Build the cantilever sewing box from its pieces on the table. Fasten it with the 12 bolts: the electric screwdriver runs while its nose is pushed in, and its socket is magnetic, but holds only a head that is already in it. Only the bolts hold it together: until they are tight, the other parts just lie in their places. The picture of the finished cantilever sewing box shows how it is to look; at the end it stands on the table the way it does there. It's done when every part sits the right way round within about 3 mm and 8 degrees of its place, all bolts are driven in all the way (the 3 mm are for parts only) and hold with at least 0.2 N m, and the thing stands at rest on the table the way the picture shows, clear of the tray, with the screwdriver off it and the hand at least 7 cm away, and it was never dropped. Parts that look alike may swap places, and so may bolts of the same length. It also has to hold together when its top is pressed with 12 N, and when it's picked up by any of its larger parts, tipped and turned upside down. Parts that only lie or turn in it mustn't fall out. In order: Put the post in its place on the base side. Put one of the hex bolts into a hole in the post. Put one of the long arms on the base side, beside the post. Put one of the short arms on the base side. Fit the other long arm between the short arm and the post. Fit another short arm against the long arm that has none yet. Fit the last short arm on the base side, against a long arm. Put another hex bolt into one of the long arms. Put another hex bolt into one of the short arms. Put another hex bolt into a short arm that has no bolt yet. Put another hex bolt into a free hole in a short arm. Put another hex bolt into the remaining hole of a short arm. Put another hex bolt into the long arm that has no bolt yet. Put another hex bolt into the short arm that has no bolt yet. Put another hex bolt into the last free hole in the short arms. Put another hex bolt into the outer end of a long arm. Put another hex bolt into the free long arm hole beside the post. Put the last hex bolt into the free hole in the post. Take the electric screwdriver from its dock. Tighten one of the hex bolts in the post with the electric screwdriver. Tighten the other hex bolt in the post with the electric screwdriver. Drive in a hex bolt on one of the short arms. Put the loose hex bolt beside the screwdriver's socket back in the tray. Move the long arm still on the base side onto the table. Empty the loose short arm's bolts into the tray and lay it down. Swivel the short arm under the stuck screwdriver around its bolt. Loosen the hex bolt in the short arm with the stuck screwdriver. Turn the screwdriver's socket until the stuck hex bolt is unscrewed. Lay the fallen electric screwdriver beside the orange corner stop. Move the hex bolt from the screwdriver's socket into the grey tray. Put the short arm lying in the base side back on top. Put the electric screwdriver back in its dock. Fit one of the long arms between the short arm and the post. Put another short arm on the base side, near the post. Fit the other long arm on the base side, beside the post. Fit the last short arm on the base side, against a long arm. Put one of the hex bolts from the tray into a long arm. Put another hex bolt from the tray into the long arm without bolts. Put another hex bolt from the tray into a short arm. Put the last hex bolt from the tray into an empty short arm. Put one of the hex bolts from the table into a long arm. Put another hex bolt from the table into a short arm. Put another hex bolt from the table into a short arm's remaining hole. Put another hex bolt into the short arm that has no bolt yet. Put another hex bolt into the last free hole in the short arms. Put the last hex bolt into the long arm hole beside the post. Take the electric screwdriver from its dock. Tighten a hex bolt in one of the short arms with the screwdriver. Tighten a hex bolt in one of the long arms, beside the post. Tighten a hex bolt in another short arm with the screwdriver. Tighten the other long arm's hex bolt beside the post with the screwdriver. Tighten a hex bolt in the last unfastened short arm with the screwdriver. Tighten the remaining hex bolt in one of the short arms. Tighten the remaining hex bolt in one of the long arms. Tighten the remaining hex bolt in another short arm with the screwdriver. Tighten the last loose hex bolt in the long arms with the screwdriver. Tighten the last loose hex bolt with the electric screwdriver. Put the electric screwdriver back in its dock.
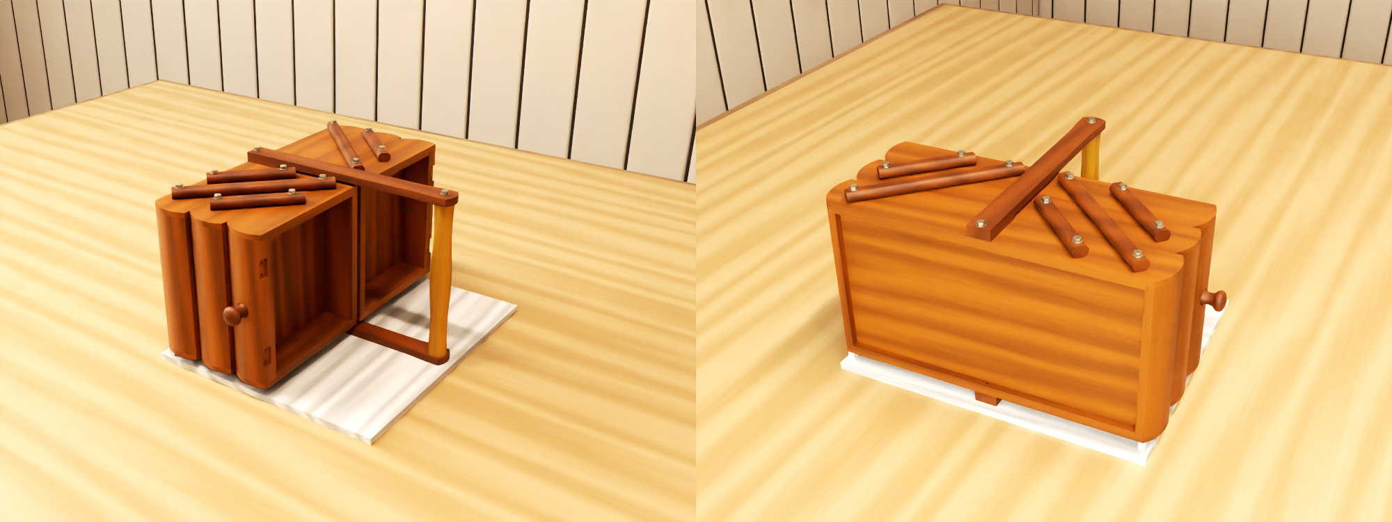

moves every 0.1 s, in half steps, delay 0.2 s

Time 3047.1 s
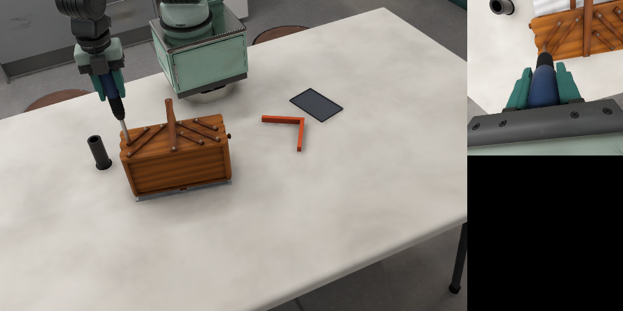C544 R418652462500600500598500518034e442553528

hold
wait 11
R500502500
R500498500
R500496500
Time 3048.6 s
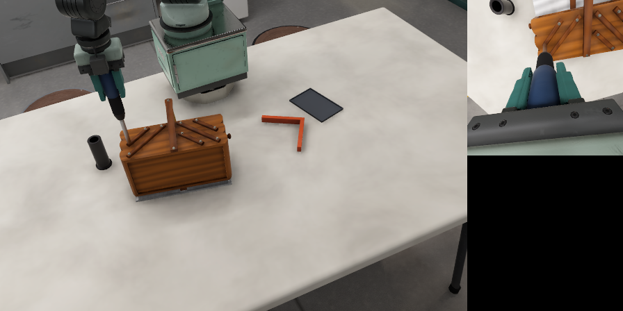C544 R418652462500600500598500518034e443553529

R500494500
R500492500
R500488500
hold
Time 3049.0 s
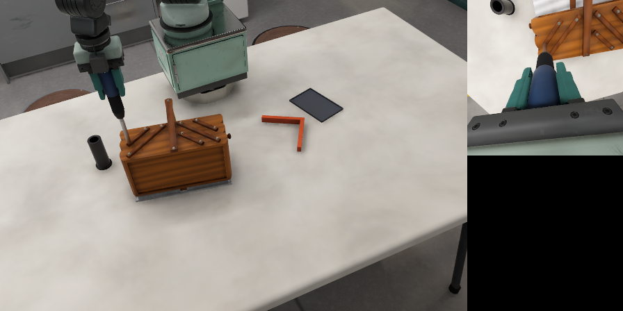C544 R418651462500600499598500518034e443553529

hold
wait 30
R500496500
R501486499
R509476497
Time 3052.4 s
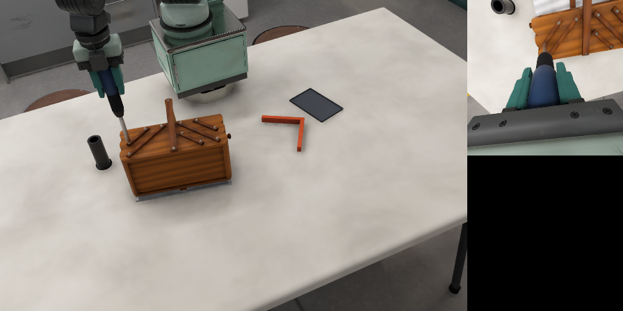C544 R418650462500600499598500518034e443553530

R531482490
R554492479
R576498473
R589498469
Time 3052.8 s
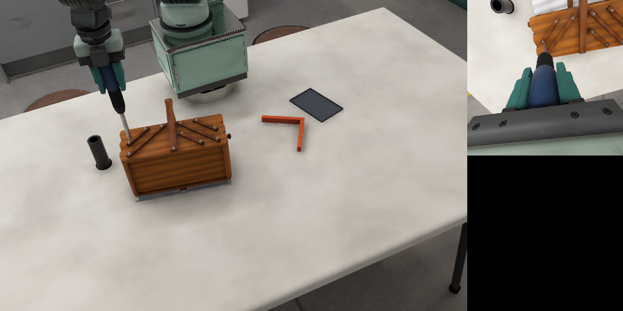C544 R423647460500600499598500518034e445552530

R583498472
R573498476
R554500482
R540502484
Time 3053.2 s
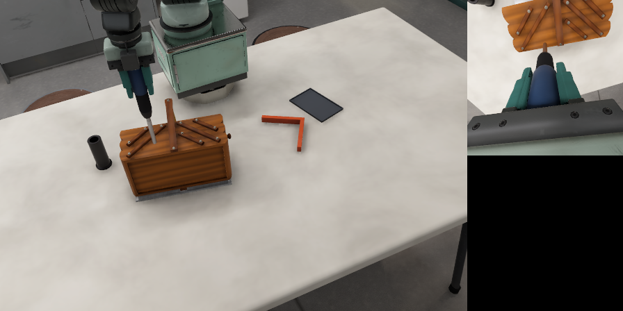C544 R440647454500600499598500518034e451554527

R522510491
R509516497
hold
R500502500
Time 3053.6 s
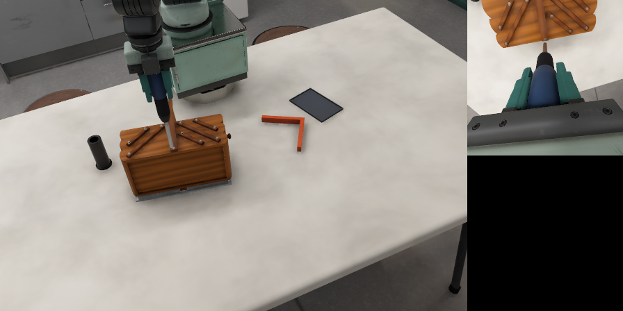C544 R448649451500600499598500518034e453555525

hold
hold
hold
hold
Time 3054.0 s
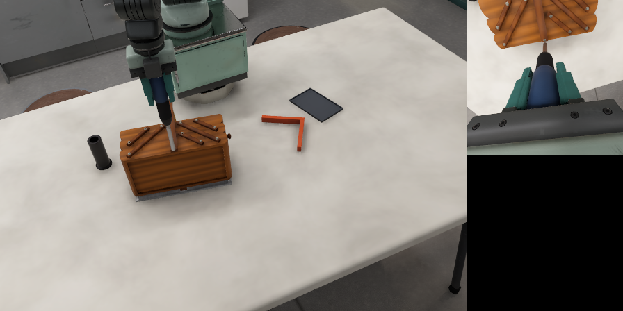C544 R448650451500600499598500518034e453555525

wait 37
R500498503
R498498507
R498498510
R498498510
R500500508
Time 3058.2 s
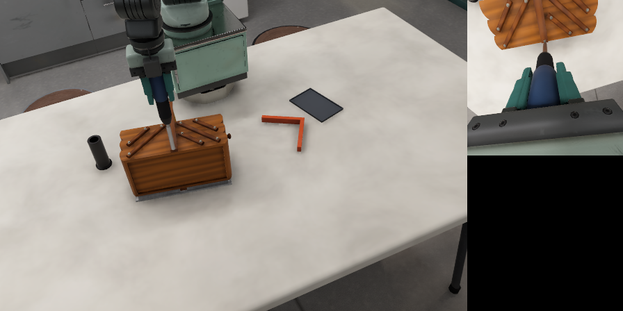C544 R448650453500600499598500518034e452554526

hold
hold
R500498500
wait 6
R500498500501500499500
R499498499
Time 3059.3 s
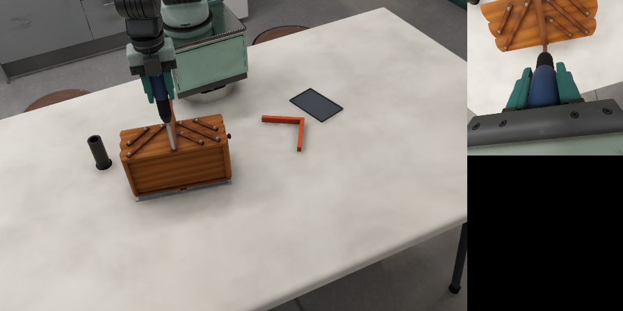C544 R448650454500600499598500518034e452554527

R499498499501500499500
hold
hold
hold
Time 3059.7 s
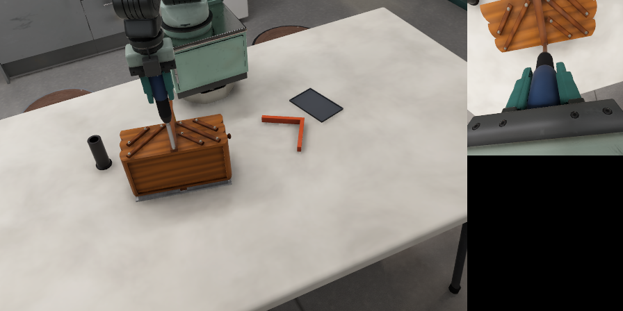C544 R447650454501600500598499518034e452554526

hold
hold
hold
hold
hold
R499498499
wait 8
R500500500
hold
R500502500
hold
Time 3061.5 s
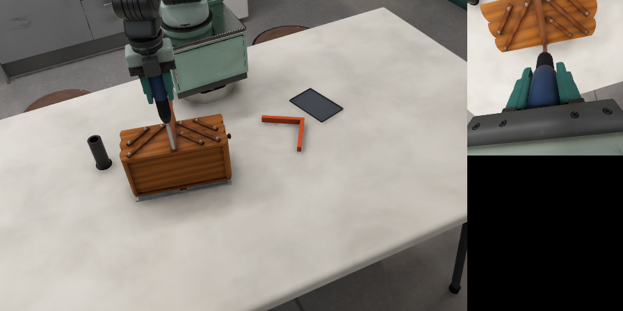C544 R447650454501600500598499518034e452554526

R500500500
R500500500500494500500
R500500500500478500500
R500500500500466500500
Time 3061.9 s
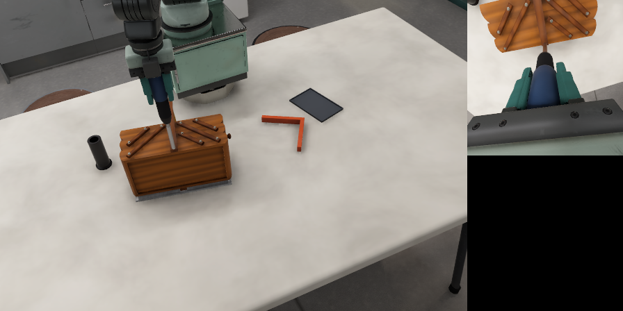C544 R447651454501600500598499518034e452554526

R500500500500462500500
R501500499500462500500
R501500499500462500500
R500500500500476500500
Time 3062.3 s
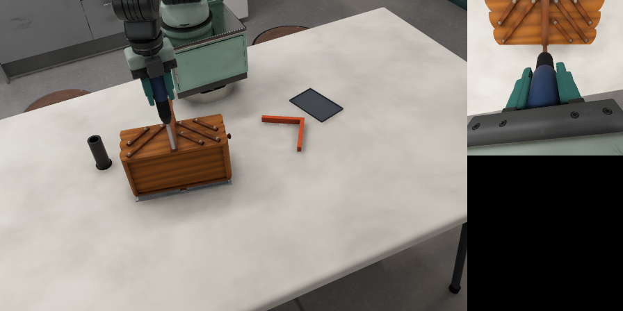C544 R447651453501600501591499542034e451555526

R500500500500508500500
R500500500500530500500
R500500500500538500500
R499500501500538500500
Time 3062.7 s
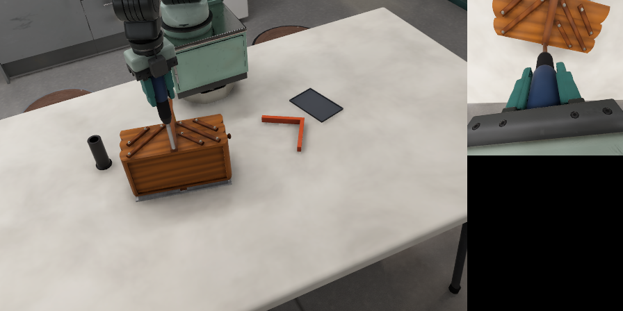C544 R447651453501600501588499548034e451555525

R499500501500538500500
R500500500500530500500
R501500501500516500500
hold
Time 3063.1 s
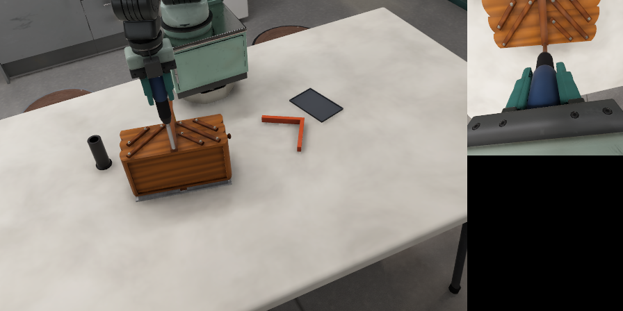C544 R447651454501600500598499521034e452554526

hold
hold
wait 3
R500500500501508499500
R500500500500524500500
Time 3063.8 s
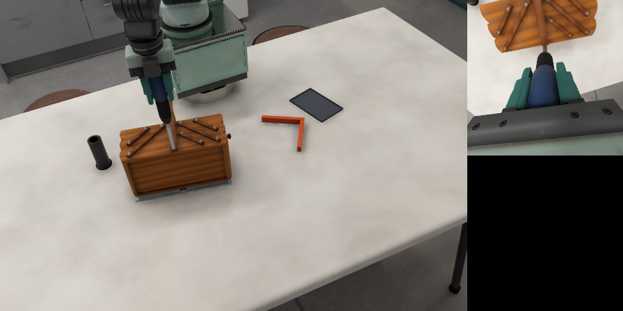C544 R447651454501600500598499517034e452554526

R500500500500534500500
R500500500500538500500
R500500500500538500500
R501500501500538500500
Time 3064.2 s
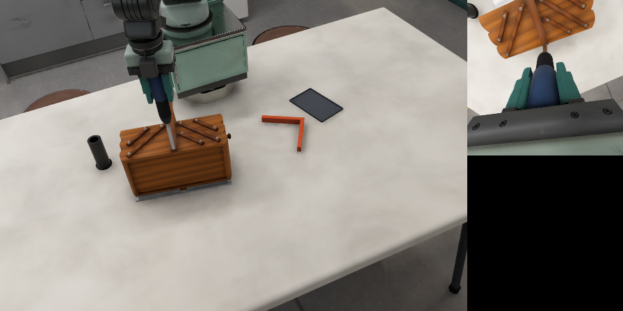C544 R447651454501600500600499494034e453554526

R503500500500538500500
R501500501500538500500
R500500500500520500500
R500500500500488500500
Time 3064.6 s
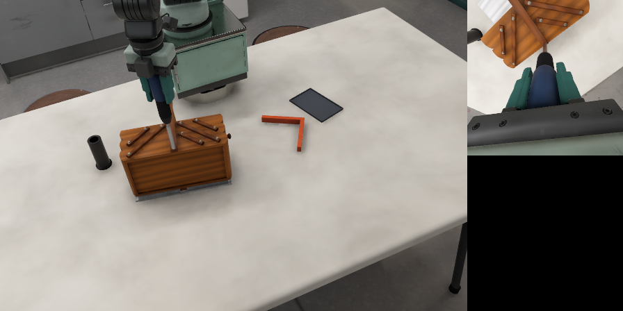C544 R447651454500600500594500466034e455554526

R500500500500468500500
R500500500500462500500
R500502500500462500500
R501502499500462500500
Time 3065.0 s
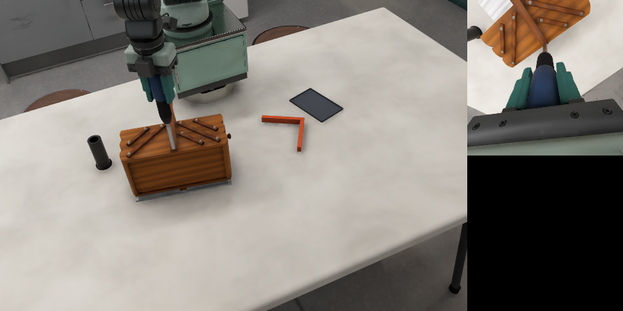C544 R447651454500600500598500483034e454554526

R500502500500462500500
R500502500500462500500
R500502500500470500500
R500502500500486500500
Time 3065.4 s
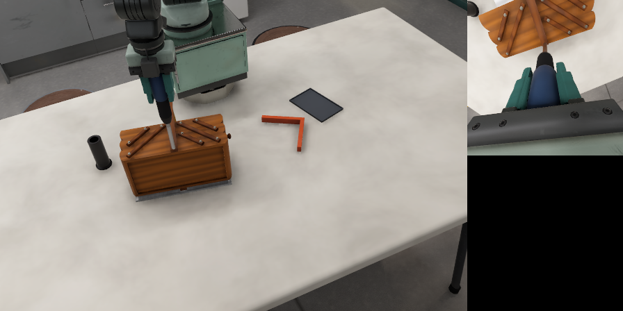C544 R447651454500600500599500511034e453554526

hold
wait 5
R501498499
R500492497
R502490493
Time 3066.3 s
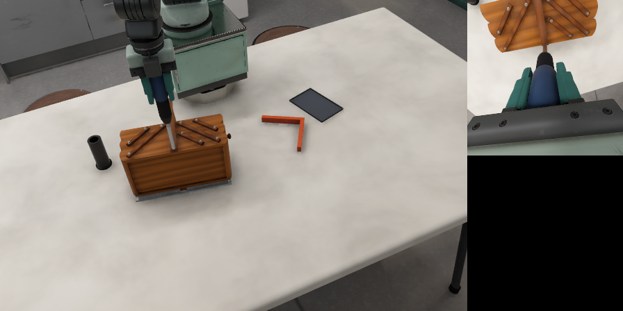C544 R447651454500600500598500518034e452554526

R502492487
R503496489499500501500
R502498493
hold
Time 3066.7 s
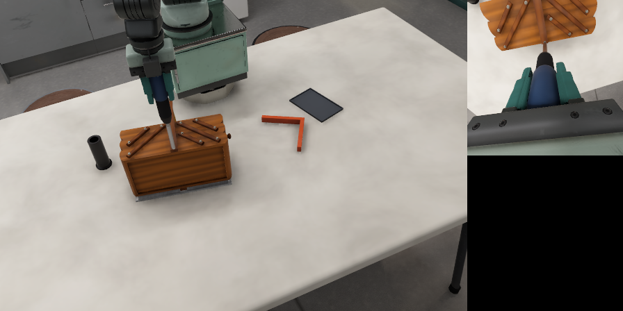C544 R448650452500600500598500518034e453555525

hold
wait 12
R500498503
R500498508
R498500510
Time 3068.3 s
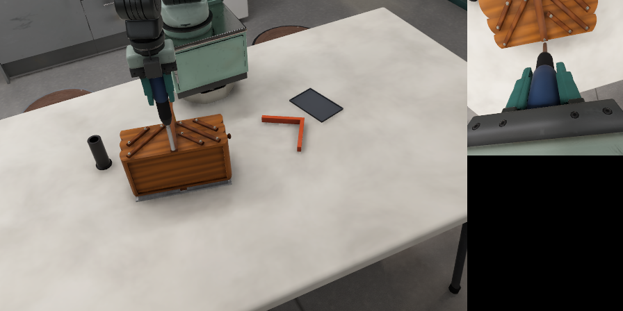C544 R448650451500600499598500518034e453555525

R498500510
hold
R498498504
R500500503
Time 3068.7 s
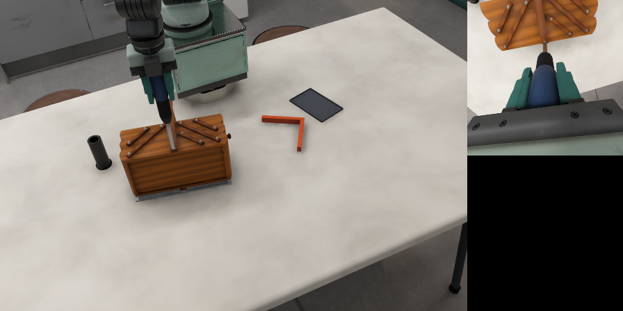C544 R448650453500600499598500518034e453554527

hold
hold
hold
hold
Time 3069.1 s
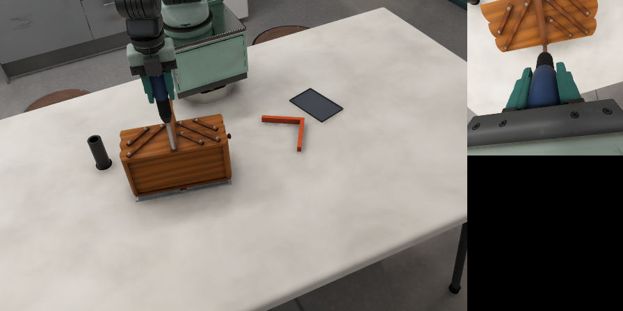C544 R448650454500600499598500518034e453554527

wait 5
R500500500
hold
R500500500
R500500500500496500500
R500500500500482500500
R500500500500470500500
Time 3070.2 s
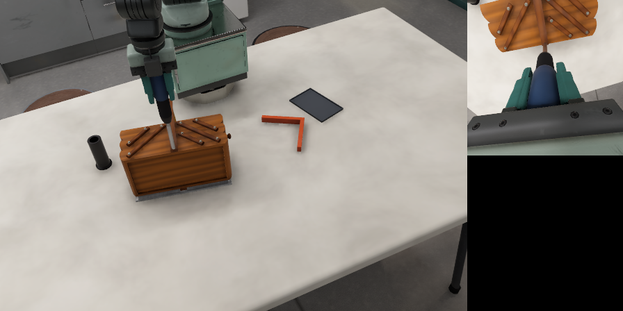C544 R448651454500600499598500518034e453554527

R500500500500464500500
R500500500500462500500
R499500501500462500500
R500500500500470500500
